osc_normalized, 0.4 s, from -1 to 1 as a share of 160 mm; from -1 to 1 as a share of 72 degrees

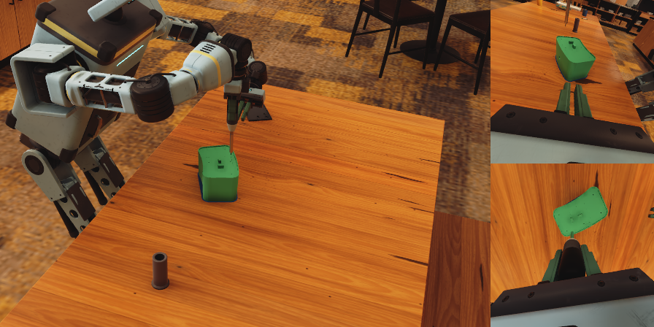R 505 -26 1058, 1 1 -100, -23 97 1, 34. L 446 245 895, 2 -91 -41, -100 -2 0, 9. Base. Camera 998 -1535 1923, -24 80 -55, 95 32 6

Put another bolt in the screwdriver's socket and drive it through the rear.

[0.070, -0.111, -0.269, 0.000, 0.000, 0.000, 1.00, -0.038, 0.555, -0.088, 0.264, 0.007, 0.005, 0.83, 0.000, 0.000, 0.000]
